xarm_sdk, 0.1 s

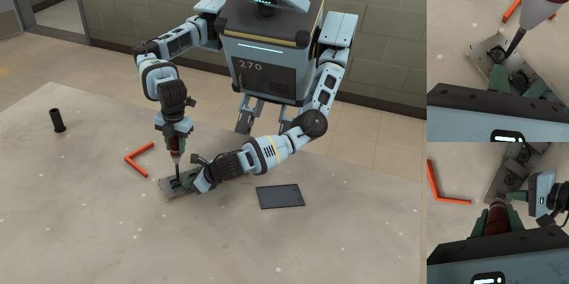R 602 -124 166, 1 -1 -100, -2 100 -1, 36. L 618 -83 30, 2 -74 -67, -100 -1 -1, 0. Base. Camera 1352 357 921, -70 -32 -64, -42 91 0
right.set_servo_cartesian([602.5, -123.7, 166.1, -179.3, 0.6, -179.1])
right.set_gripper_position(280)
left.set_servo_cartesian([618.4, -83.0, 29.6, -179.1, -48.0, -90.0])
left.set_gripper_position(0)
base.move(0.0, 0.0, 0.0)

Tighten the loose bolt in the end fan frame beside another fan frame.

right.set_servo_cartesian([603.4, -123.3, 173.1, -179.5, 0.4, -179.1])
right.set_gripper_position(206)
left.set_servo_cartesian([618.3, -82.6, 24.7, -179.5, -47.5, -89.7])
